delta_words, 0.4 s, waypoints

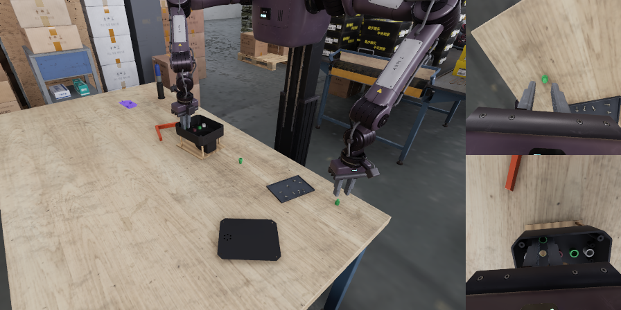R -206 543 1045, -8 99 8, 67 0 74, 13. L 366 578 654, 0 100 1, -99 1 -16, 27. Base. Camera 1394, 1 55 83, 100 -1 0

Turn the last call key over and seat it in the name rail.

R left 3 away 2 tipnear 5 tipright 6 close 13 L right 0 B500500500
